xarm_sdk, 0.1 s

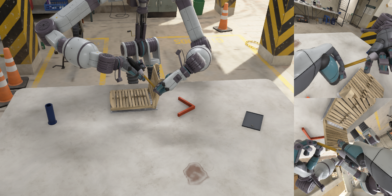R 476 -201 300, 18 97 18, -67 25 -70, 0, tips 86 117 97, 31 58 100, 6 49 86. L 560 -201 176, -60 -44 -67, -67 74 11, 0, tips 24 -49 133, 28 -65 135, 8 -55 84. Base. Camera 1711 -815 966, -75 37 -54, 44 90 0
right.set_servo_cartesian([476.3, -201.5, 299.8, -75.6, 44.0, -0.3])
right.set_gripper_position(0)
right.move_thumb(85.8, 116.8, 97.5)
right.move_index(31.4, 57.7, 100.2)
right.move_middle(6.4, 48.8, 86.5)
left.set_servo_cartesian([560.1, -200.9, 176.5, 170.8, -47.5, -131.1])
left.set_gripper_position(0)
left.move_thumb(24.3, -49.1, 132.7)
left.move_index(27.8, -65.2, 135.2)
left.move_middle(8.3, -54.7, 84.1)
base.move(0.0, 0.0, 0.0)

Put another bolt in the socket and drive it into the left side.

right.set_servo_cartesian([476.3, -200.7, 299.6, -75.7, 43.9, -0.2])
right.move_thumb(83.3, 117.6, 98.3)
right.move_index(31.3, 57.6, 95.8)
right.move_middle(7.4, 51.1, 80.9)
left.set_servo_cartesian([558.8, -202.1, 179.9, 172.1, -43.2, -132.0])
left.move_thumb(26.3, -53.1, 130.7)
left.move_index(28.6, -62.2, 133.6)
left.move_middle(8.3, -54.7, 82.6)
base.move(0.1, 0.0, 0.0)
